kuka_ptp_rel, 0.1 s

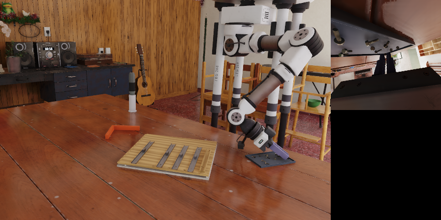R joints -69 98 138 116 -57 -97 13, 507 333 22, -28 77 -57, -94 -34 0, 6. Torso joints 676. Base. Camera 1498 557 439, -76 -60 -27, -62 78 2

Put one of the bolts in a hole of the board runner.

PTP_REL {A1 -1.54, A2 1.94, A3 -3.06, A4 1.85, A5 -2.31, A6 1.28, A7 1.78}
GRIP(3.3)
